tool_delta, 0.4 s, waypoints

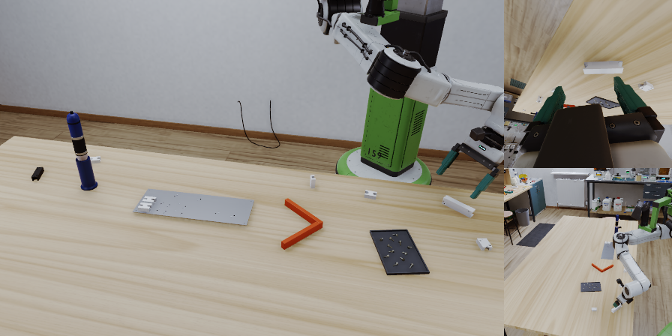R 544 648 964, -48 87 -14, 60 21 -77, 94. Base. Camera 721, 0 53 85, 100 0 0

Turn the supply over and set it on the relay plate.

R512526515480466512500
